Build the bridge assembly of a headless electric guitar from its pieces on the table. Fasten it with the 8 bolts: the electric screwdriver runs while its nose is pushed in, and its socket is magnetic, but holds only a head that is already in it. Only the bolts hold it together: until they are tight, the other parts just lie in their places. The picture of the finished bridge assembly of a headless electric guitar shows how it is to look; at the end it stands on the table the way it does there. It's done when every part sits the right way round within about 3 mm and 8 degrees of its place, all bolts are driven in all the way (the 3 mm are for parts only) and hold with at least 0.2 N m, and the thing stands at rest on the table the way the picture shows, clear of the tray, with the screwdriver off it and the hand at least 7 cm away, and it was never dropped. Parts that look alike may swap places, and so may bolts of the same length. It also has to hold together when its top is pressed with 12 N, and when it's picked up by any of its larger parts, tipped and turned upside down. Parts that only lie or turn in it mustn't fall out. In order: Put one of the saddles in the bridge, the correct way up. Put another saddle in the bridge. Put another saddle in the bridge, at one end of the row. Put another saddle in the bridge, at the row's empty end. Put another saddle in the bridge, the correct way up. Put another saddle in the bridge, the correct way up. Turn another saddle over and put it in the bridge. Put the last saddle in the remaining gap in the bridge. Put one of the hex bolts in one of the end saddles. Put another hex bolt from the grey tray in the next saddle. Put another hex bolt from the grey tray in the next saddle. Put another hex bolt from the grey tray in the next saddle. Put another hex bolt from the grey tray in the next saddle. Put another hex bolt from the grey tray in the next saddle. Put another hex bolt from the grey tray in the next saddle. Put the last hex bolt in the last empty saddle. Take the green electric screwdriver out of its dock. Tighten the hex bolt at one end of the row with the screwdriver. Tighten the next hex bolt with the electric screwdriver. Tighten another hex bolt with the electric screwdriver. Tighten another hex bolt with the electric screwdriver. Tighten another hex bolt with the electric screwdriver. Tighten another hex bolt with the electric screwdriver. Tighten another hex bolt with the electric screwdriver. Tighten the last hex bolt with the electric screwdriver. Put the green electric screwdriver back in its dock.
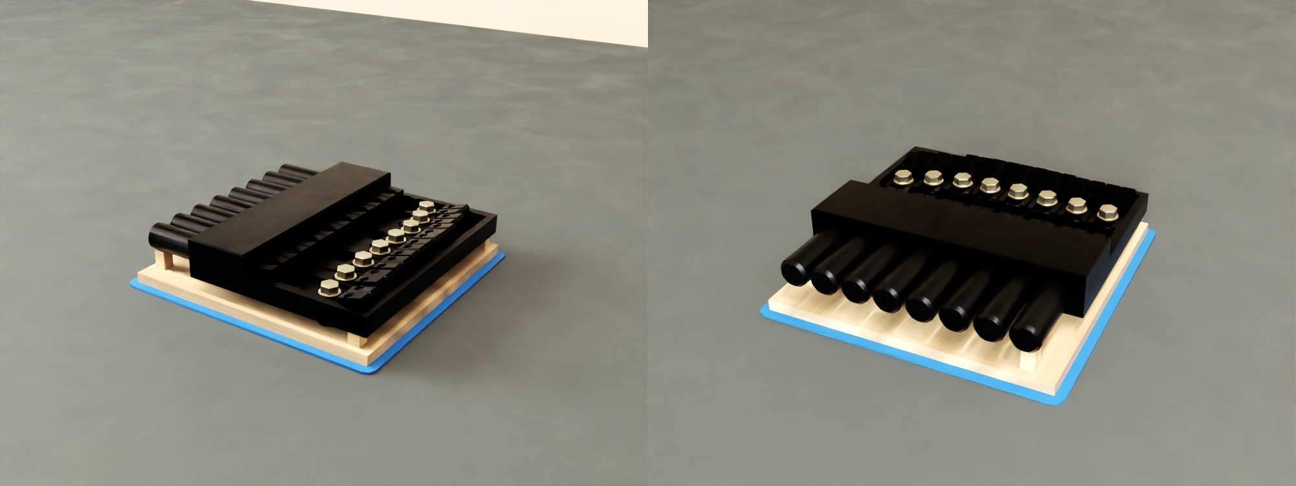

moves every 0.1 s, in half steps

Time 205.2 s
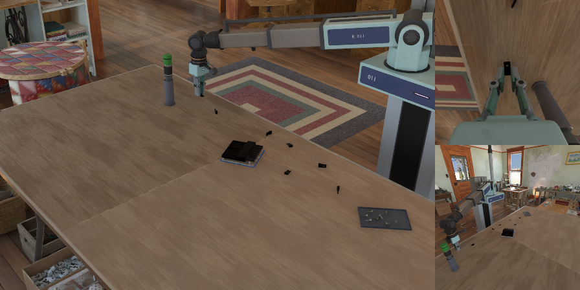C531 R477752783500600500430500429012e501690772

R535480373500486500500
R535484373500486500500
R535488373500486500500
R536490371500486500500
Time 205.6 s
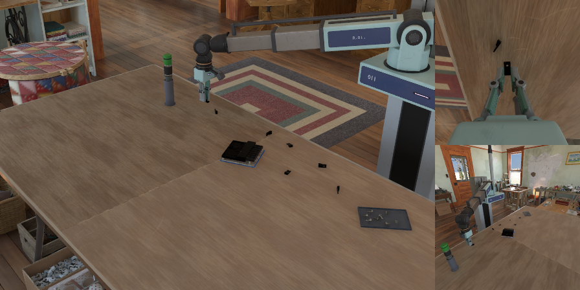C531 R483748759500600501437501423012e507687752

R534492370500488500500
R534494370500488500500
R534496370498486500500
R536498371498486500500
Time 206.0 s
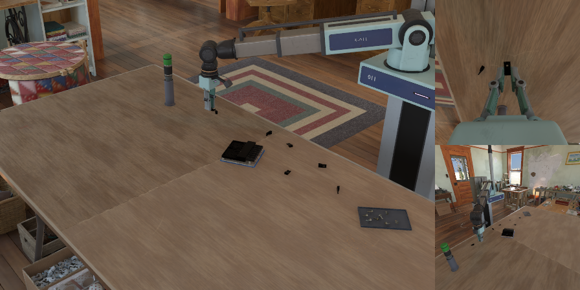C531 R489747736500600501443501418012e514686733

R535498373498486500500
R535498373500486502500
R535500373500486502500
R536504371500486500500
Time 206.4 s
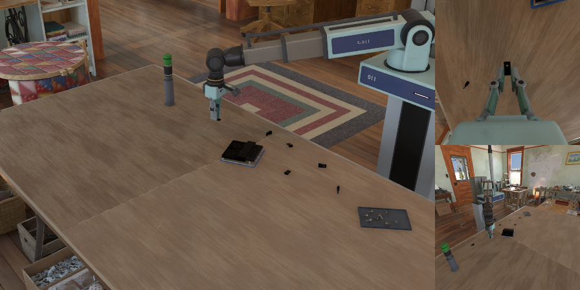C531 R495746715499600501450501413012e520685714

R538506371498486500500
R536506369498486500500
R536508371498488500500
R535512375500488500500
